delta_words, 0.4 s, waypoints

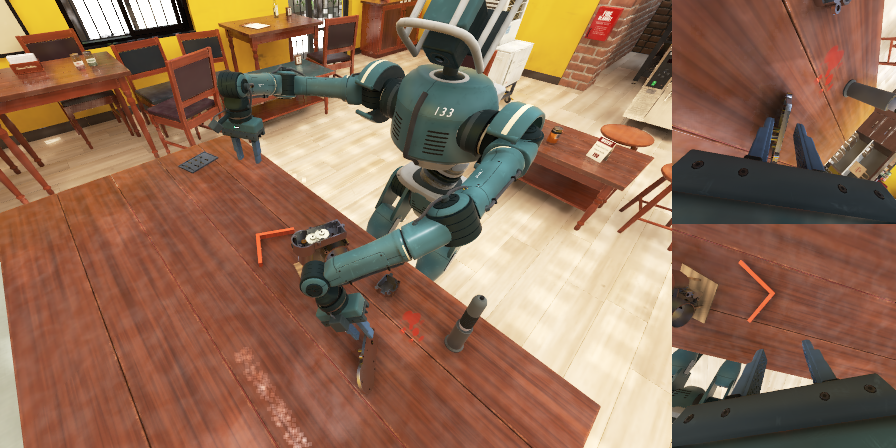R -259 489 791, 0 100 0, -94 0 33, 50. L 68 701 339, 52 84 -17, 82 -55 -16, 29. Base. Camera 766, 0 70 72, 100 -1 0

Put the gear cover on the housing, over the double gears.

R right 0 L right 12 down 19 near 3 tipaway 0 close 4 B500500500
